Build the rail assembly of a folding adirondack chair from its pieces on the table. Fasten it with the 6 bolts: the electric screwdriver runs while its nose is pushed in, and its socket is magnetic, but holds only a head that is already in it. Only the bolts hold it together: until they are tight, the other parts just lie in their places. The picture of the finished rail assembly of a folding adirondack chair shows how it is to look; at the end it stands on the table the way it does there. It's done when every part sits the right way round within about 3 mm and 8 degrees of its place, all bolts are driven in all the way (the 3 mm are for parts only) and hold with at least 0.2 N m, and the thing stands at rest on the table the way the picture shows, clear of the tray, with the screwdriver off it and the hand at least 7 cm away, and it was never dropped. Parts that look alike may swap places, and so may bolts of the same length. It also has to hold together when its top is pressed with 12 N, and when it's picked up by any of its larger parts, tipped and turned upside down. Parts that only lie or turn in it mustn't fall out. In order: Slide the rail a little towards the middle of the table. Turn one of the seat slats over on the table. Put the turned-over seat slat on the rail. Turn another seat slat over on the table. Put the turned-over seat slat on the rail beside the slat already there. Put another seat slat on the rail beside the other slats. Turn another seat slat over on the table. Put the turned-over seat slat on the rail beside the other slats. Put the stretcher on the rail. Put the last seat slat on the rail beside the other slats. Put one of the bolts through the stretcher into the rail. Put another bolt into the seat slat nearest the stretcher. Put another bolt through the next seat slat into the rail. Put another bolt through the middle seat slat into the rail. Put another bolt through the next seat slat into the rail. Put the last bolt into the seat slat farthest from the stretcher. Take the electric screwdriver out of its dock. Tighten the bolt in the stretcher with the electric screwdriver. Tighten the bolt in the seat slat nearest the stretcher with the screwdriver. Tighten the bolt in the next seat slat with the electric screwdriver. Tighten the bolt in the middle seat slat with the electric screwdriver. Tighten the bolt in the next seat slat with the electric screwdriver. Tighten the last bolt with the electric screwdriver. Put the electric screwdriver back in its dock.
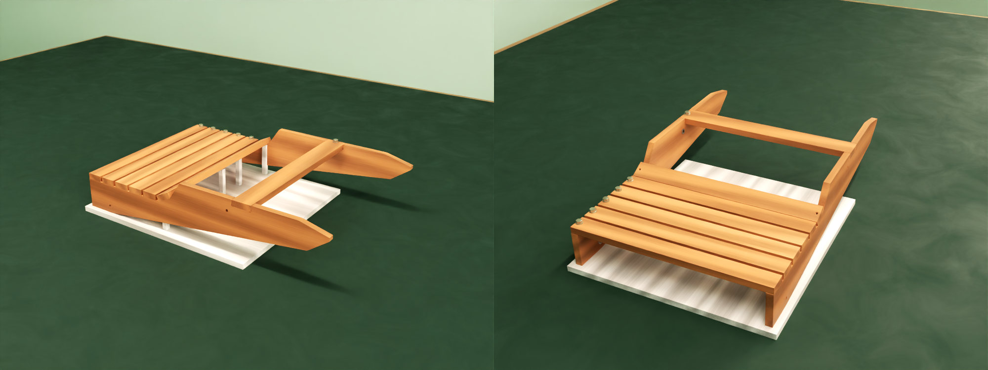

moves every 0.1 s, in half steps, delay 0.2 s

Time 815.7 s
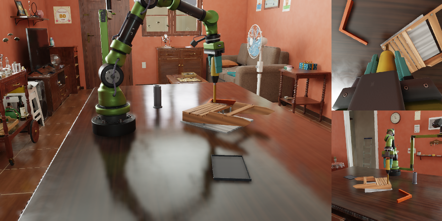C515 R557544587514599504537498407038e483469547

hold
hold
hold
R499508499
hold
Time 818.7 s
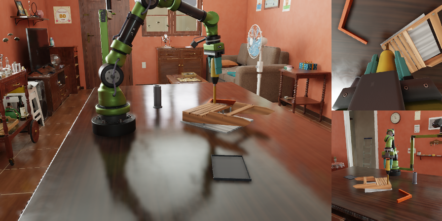C515 R557545587513599504538499407037e484469547

R503508500
hold
hold
hold
hold
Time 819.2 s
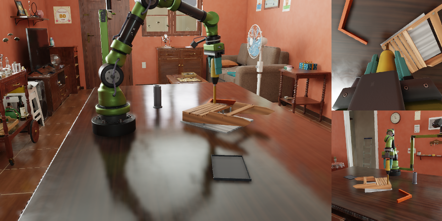C515 R557545587513599504537499407037e484469547

hold
R503506500
R501502499
R500500500
R497498500
R497498500
R499500501500500500500
R500500500
hold
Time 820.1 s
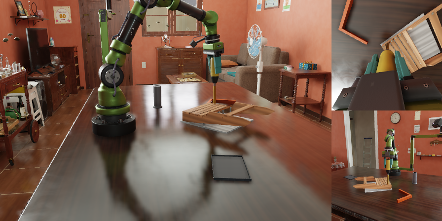C515 R557544587514599504537498407037e483469547

hold
hold
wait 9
R496500496504500499500
R492500491509502495500
R484502485515502489500
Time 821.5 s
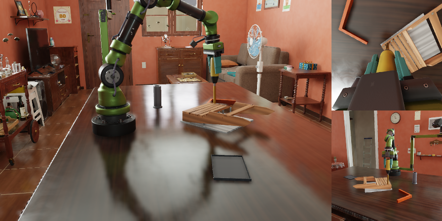C515 R557544587514599504537499407037e482468546

R475504476520500484500
R469506472525500480500
R469508472526500478500
R470510473525498480500
R474508475522498483500
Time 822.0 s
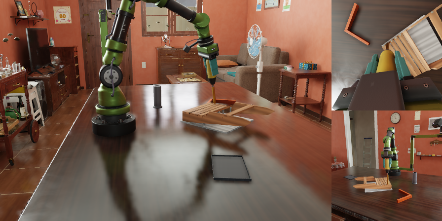C515 R551545581530593522537510408037e466462538

R481502482513500491500
R490492493504500499500
R503480503496500504500
R511470512488500511500
R520474525482500516500
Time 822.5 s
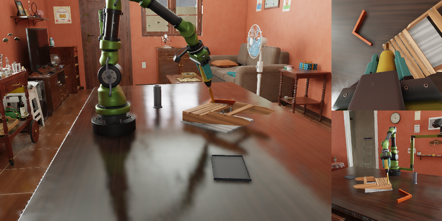C515 R546546576539586534539518410037e458461536

R527482538478500520500
R529488546475500523500
R531488548474500524500
R527490541478500520500
R520492533482500516500
